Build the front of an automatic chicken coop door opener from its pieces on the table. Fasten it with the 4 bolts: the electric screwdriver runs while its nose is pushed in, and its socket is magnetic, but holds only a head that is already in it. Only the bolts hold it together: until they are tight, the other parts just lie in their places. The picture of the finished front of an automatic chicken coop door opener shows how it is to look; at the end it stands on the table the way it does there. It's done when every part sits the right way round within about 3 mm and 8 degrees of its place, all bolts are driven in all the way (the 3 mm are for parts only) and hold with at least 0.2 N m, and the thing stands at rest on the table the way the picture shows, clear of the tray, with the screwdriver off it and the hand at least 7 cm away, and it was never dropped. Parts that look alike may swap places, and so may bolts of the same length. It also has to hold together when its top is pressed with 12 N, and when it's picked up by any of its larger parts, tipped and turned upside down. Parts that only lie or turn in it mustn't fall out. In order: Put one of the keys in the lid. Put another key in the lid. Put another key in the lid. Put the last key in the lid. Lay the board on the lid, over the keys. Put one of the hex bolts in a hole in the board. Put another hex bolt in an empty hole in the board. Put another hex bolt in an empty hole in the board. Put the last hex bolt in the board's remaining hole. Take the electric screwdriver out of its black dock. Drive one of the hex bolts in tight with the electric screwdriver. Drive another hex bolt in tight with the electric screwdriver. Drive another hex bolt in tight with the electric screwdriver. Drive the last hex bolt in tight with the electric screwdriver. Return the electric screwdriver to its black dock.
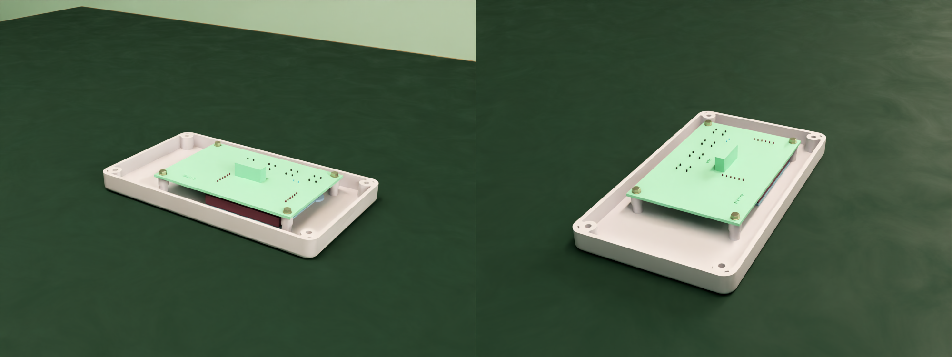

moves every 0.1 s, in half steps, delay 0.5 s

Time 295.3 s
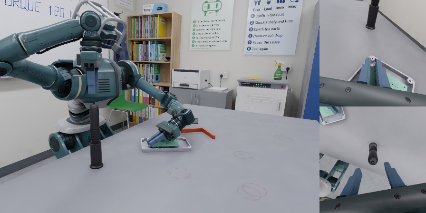C513 R446530425499600500513501401052e379505408 L491588460423542452448501585011e517562559

hold
hold
hold
hold
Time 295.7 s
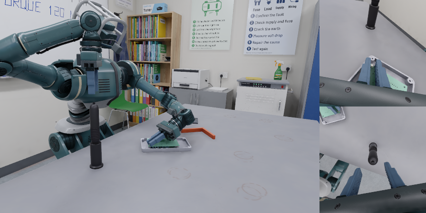C513 R446530425499600500513501401052e379505408 L491588460423542452448501585011e517562559

hold
hold
hold
hold
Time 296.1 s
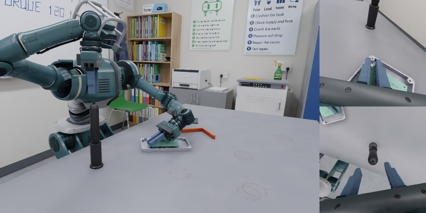C513 R446530425499600500513501401052e379505408 L491588460423542452448501585011e517562559

hold
hold
hold
hold
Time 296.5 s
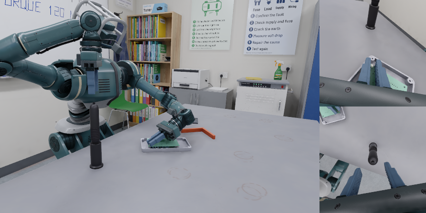C513 R446530425499600500513501401052e379505408 L491588460423542452448501585011e517562559

hold
hold
hold
hold
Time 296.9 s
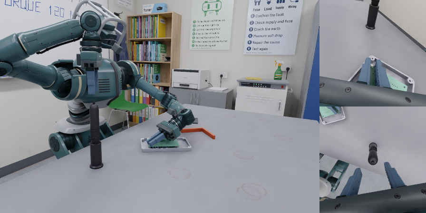C513 R446530425499600500513501401052e379505408 L491588460423542452448501585011e517562559

hold
hold
hold
hold
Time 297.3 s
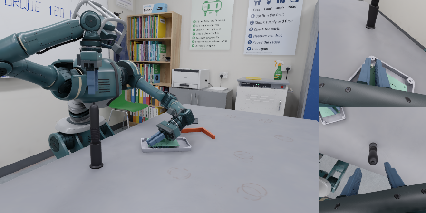C513 R446530425499600500513501401052e379505408 L491588460423542452448501585011e517562559

hold
hold
hold
hold
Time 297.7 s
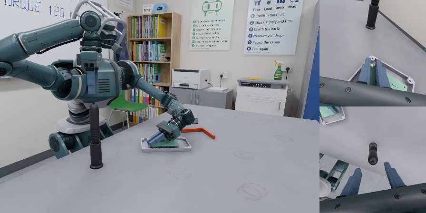C513 R446530425499600500513501401052e379505408 L491588460423542452448501585011e517562559

hold
hold
hold
hold
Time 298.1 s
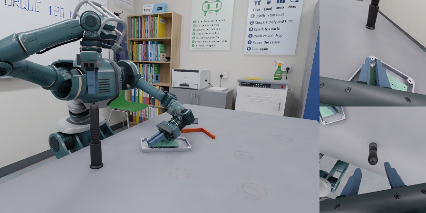C513 R446530425499600500513501401052e379505408 L491588460423542452448501585011e517562559

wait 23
L500494500
L500482500
L506468503
L517458510
L529460529500500496505
L543468555503502486500
L550482578506502479500
L551496592507504471497
L548506597509506469500
